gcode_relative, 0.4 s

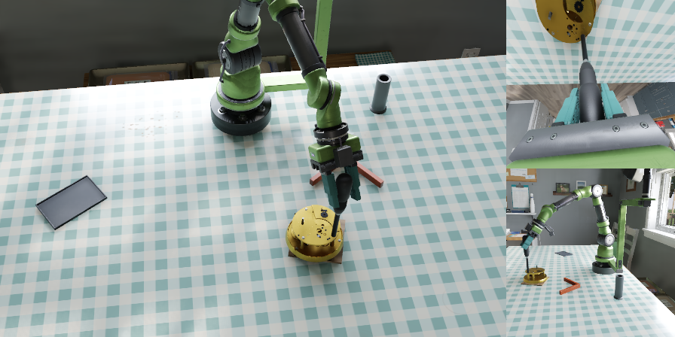R 484 169 976, 56 16 -81, -28 96 -1, 39. Camera 1229 -98 1974, -64 7 -76, 11 99 0

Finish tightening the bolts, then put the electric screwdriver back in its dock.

G91 G1 X0.0 Y0.0 Z0.0 A0.0 B0.0 C0.0 S29.2
